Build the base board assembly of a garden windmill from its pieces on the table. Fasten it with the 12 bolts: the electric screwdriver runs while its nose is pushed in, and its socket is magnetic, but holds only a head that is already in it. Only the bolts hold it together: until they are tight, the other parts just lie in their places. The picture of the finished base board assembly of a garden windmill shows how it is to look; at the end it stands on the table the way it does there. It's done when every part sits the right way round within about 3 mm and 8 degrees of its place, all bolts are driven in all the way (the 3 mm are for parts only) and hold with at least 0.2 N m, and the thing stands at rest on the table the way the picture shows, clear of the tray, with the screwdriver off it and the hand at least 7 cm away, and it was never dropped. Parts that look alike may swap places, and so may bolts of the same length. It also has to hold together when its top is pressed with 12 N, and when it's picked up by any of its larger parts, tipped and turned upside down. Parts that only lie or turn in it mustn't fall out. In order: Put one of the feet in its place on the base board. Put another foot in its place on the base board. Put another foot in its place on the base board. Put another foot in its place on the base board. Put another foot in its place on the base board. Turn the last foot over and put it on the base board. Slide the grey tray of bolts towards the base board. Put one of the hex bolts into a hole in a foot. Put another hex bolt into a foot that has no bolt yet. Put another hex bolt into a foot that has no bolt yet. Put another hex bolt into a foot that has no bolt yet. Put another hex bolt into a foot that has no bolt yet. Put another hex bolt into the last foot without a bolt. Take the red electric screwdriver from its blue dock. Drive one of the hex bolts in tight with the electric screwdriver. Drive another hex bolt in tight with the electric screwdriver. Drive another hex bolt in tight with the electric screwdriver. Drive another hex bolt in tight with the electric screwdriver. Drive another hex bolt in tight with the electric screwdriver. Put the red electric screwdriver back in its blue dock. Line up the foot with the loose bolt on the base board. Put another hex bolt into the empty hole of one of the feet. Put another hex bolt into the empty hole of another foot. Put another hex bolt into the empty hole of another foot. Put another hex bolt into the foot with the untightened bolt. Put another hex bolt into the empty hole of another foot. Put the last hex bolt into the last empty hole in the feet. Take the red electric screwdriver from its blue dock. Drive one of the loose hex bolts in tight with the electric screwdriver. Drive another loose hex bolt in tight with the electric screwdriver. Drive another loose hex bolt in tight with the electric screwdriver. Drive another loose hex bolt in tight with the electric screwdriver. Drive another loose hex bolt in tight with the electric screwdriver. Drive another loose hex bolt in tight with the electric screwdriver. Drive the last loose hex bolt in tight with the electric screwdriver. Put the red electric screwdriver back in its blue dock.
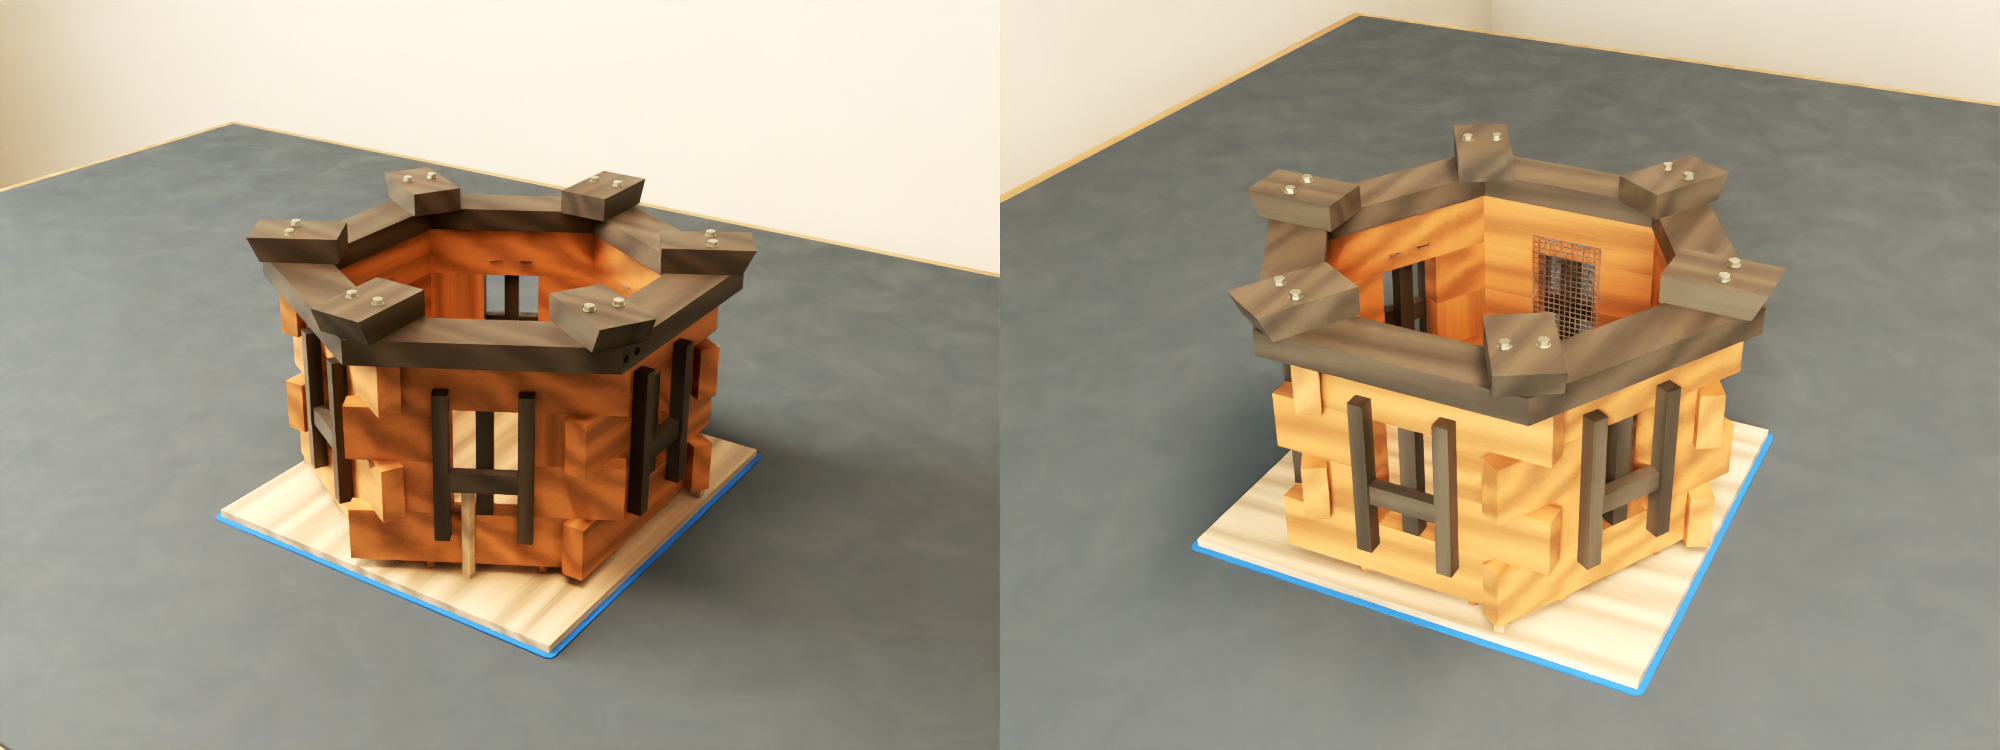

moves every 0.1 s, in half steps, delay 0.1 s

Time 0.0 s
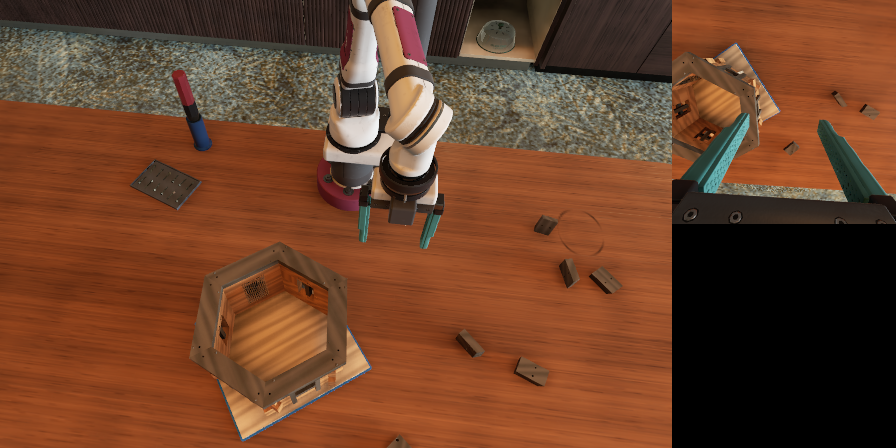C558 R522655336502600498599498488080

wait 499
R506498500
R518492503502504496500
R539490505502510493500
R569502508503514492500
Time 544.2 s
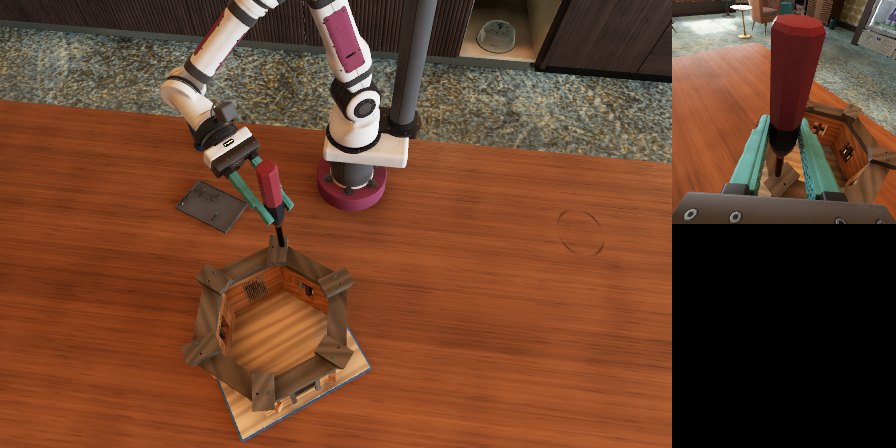C558 R476661352561544434426500433030

hold
R500504500
hold
R500506500
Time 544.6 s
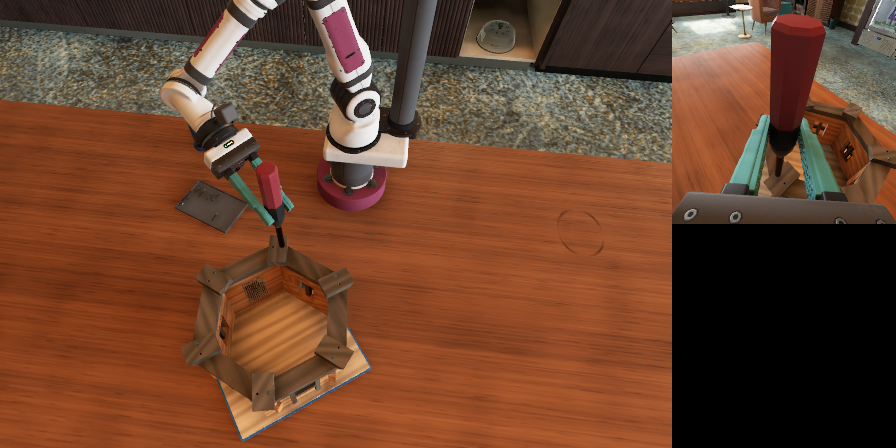C558 R476662352560544434426501433030

hold
hold
hold
hold
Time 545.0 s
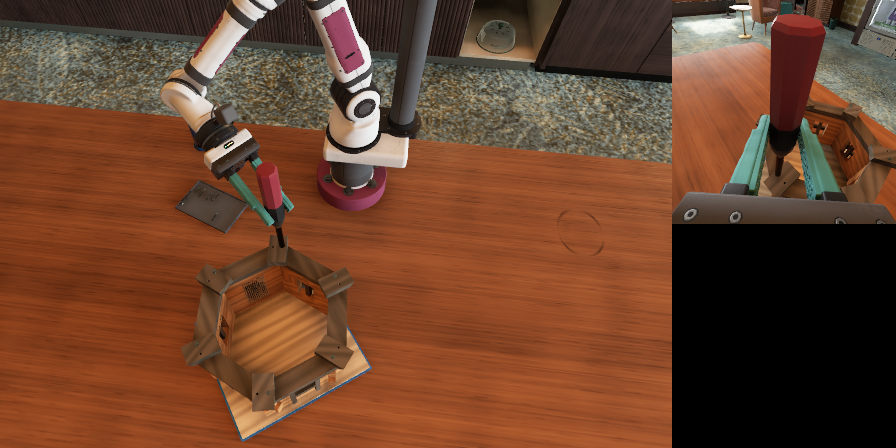C558 R476662352561544434426501433030

hold
hold
hold
hold
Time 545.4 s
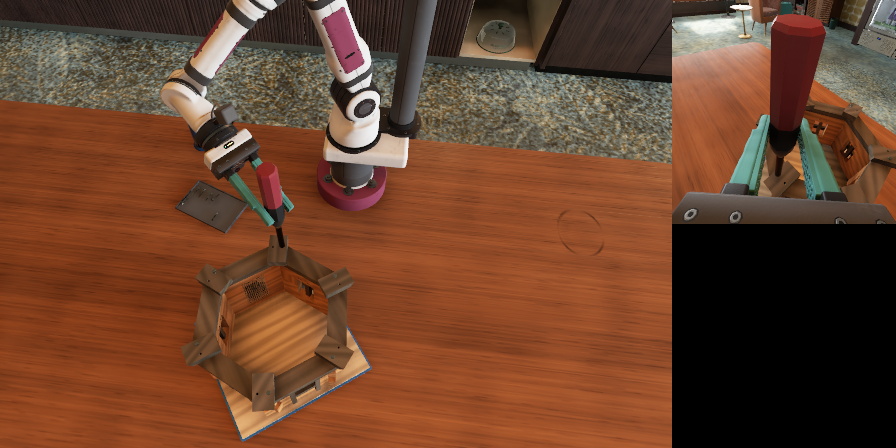C558 R476662352561544434426501433030

hold
hold
hold
hold
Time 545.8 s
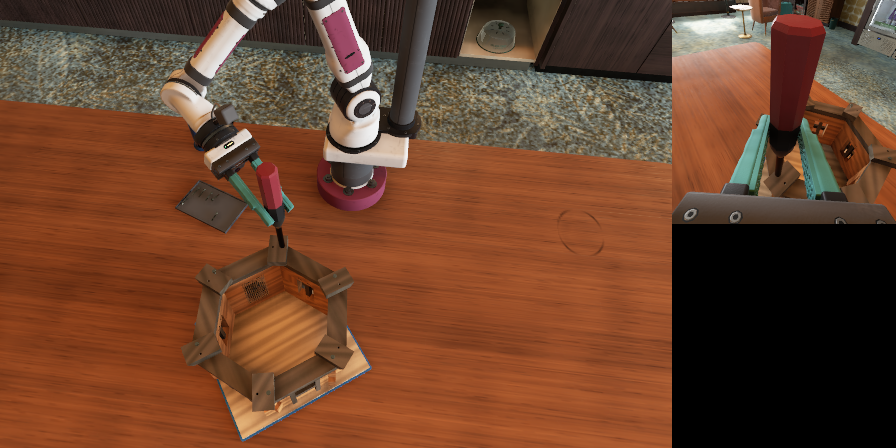C558 R476662352561544434426501433030

hold
hold
hold
hold
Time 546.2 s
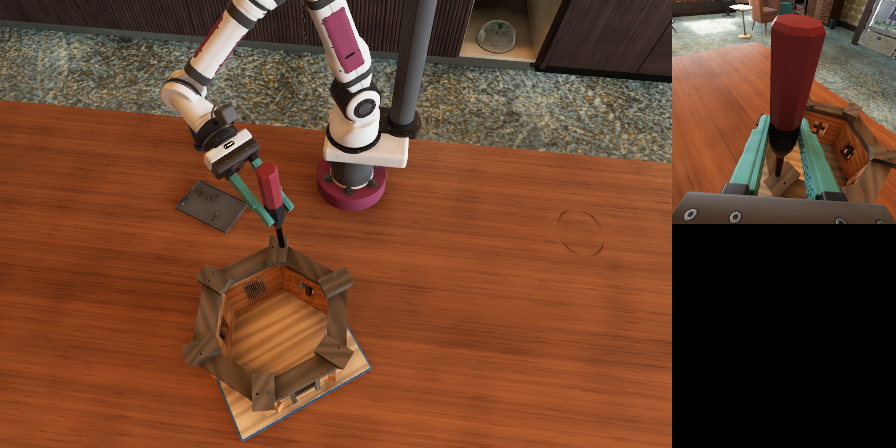C558 R476662352561544434426501433030

hold
hold
hold
hold
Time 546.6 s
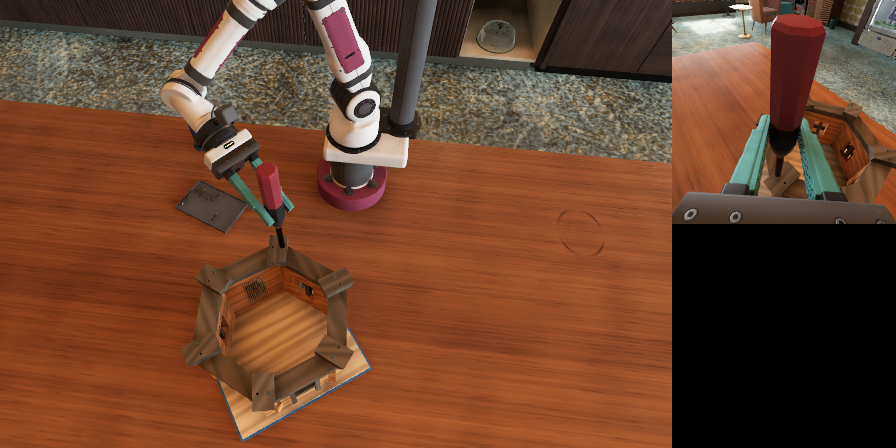C558 R476662352560544434426501433030

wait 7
R500504500
R500506500
hold
hold
hold
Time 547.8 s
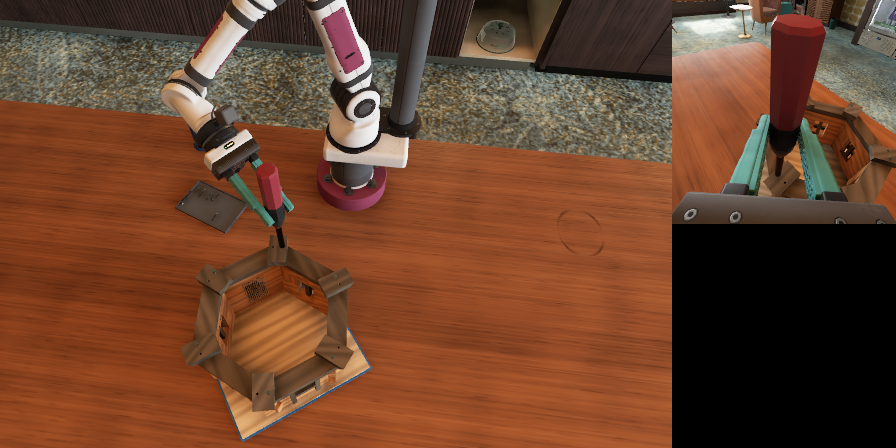C558 R476662352561544434426501433030

hold
R500506500
hold
hold
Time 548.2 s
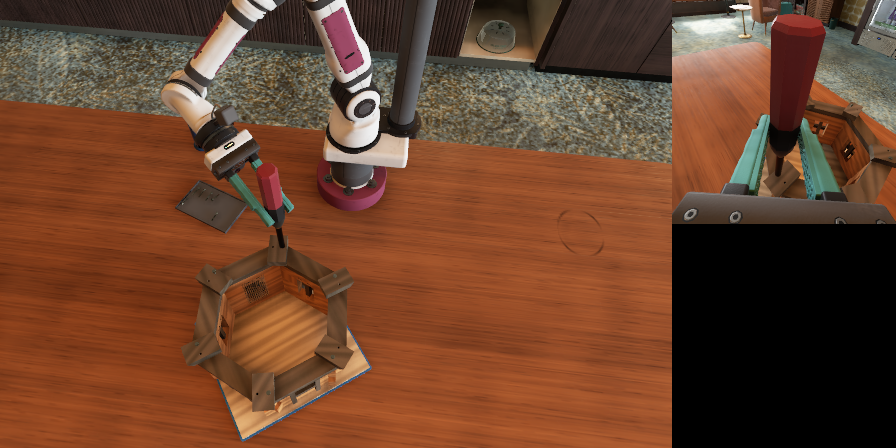C558 R476663352561544434426501433030

hold
hold
hold
R500506500
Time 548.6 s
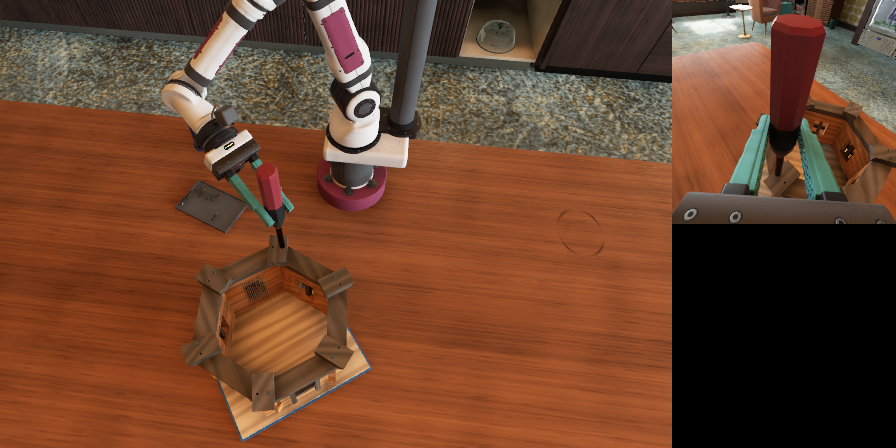C558 R476663352561544434426501433030

hold
hold
hold
hold
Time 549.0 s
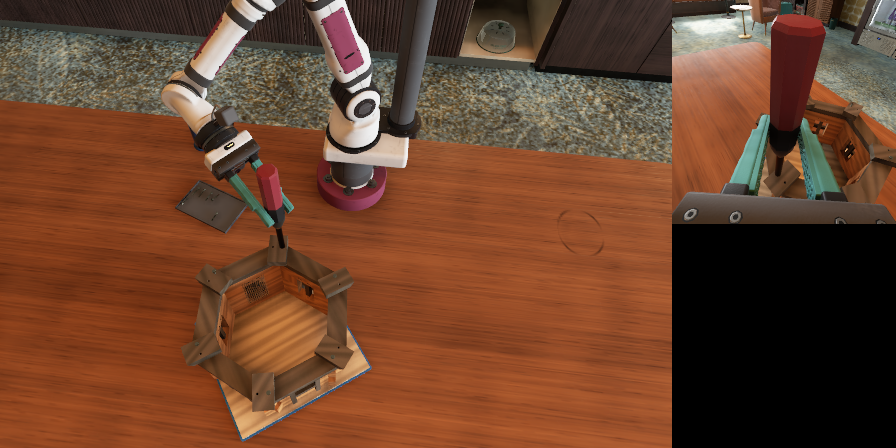C558 R476663352561544434426501433030

hold
hold
R500506500
hold
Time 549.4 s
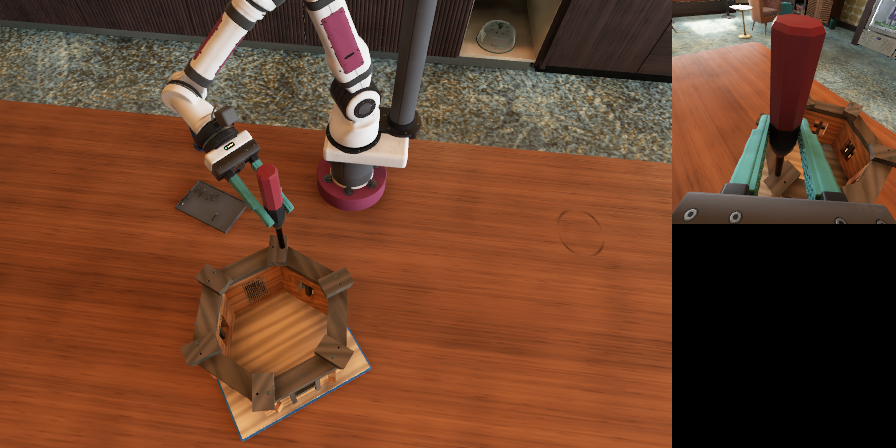C558 R476663352561544434426501433030

hold
hold
hold
hold
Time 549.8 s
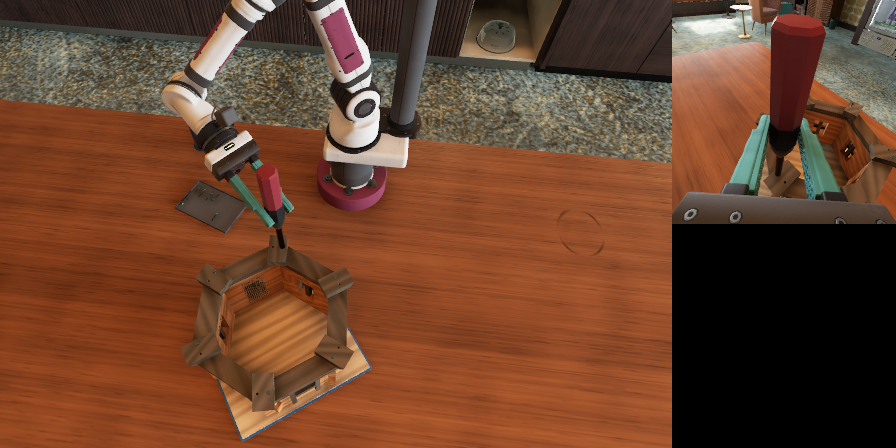C558 R476663352561544434426501433030

hold
hold
R500506500
hold
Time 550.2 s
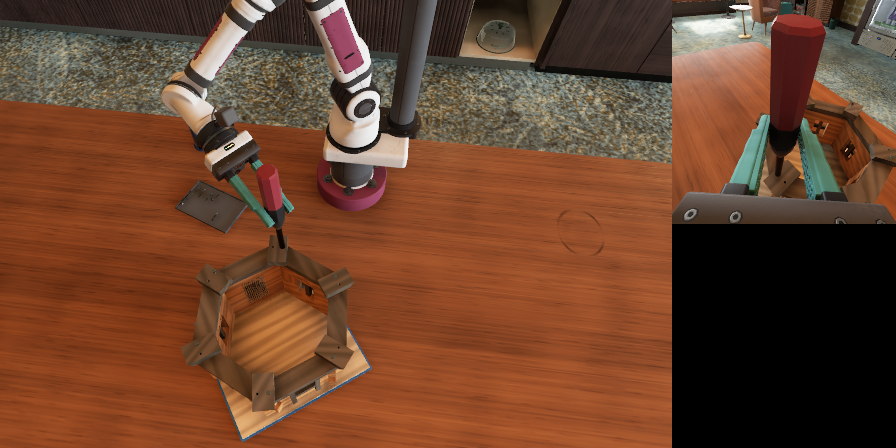C558 R476663352561544434426501433030

hold
hold
hold
R500506500
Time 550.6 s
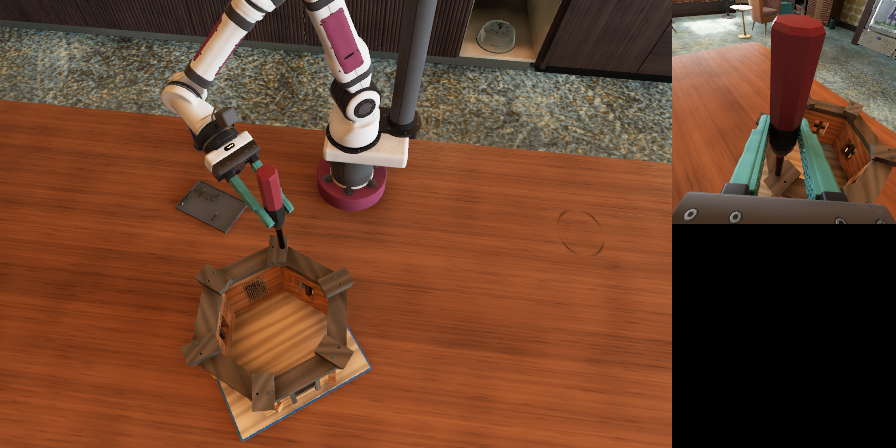C558 R476663352561544434426501433030

hold
hold
hold
hold
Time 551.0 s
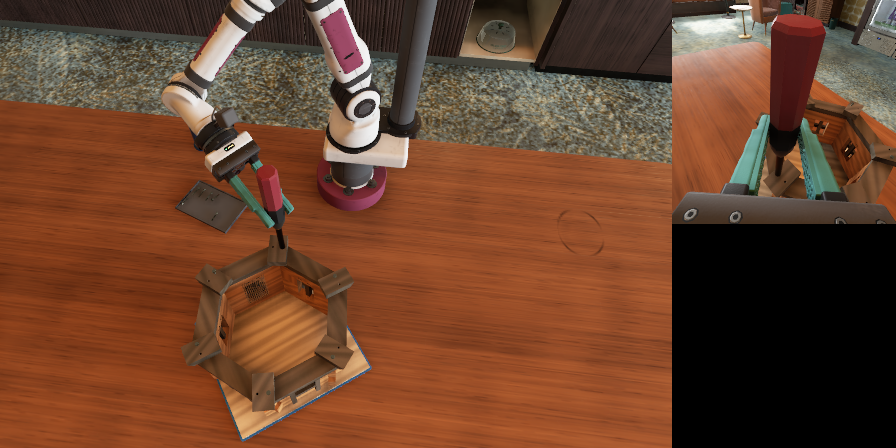C558 R476664352561544434426501433030

R501506501
hold
R500506500
hold
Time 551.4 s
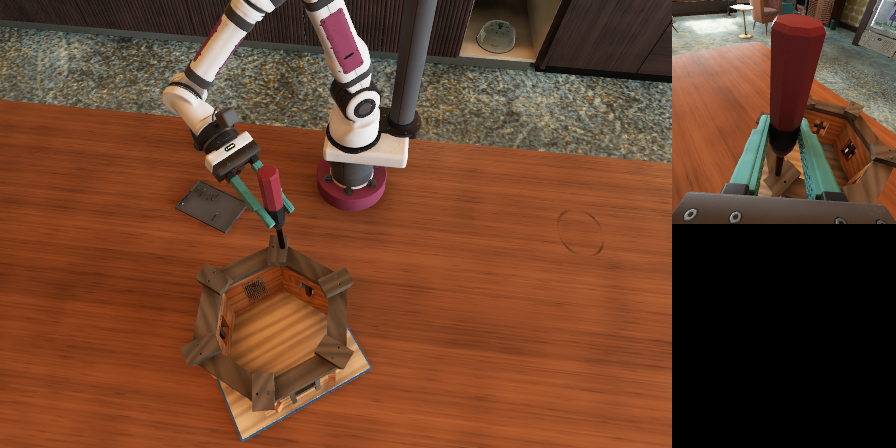C558 R476664352561544434426500432030

hold
hold
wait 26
R500502500
R500494500
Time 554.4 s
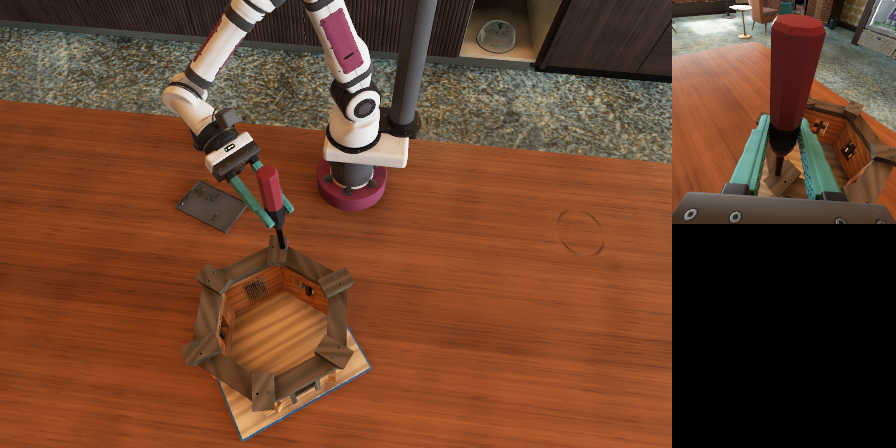C558 R476664352561544434426501433030

R500486500
R500482500
R496474498
R483468493
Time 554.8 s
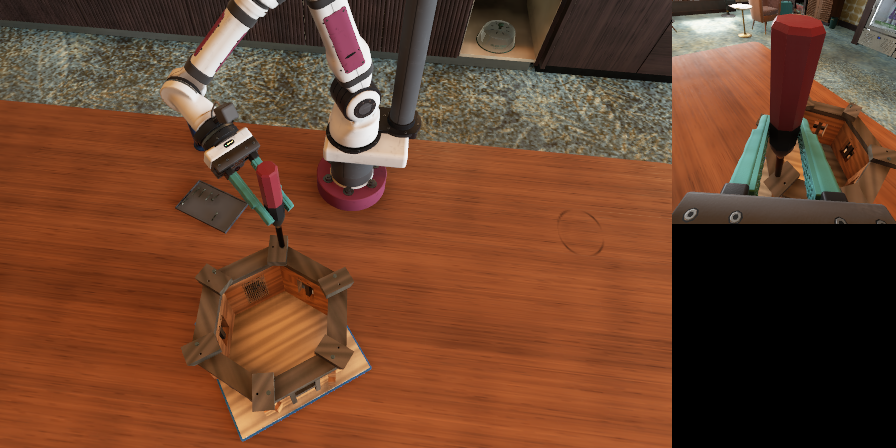C558 R476660352560545434426500433030

R467468484
R441474470
R420484458
R413494454
